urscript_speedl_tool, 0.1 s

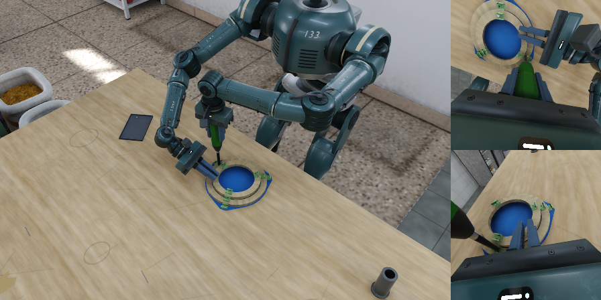R -69 950 811, 77 47 -43, -48 0 -87, 8. L -56 829 876, 2 100 5, -87 -1 49, 33. Base. Camera 1759, -2 72 70, 100 3 0

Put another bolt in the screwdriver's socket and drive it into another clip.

speedl(in_tool([0.000, 0.000, 0.000, 0.00, 0.00, 0.00]), a=5) # right
rq_move(234) # right
speedl(in_tool([-0.029, -0.002, 0.004, 0.04, 0.18, 0.01]), a=5) # left
rq_move(255) # left
set_base([0.000, 0.000, 0.00])
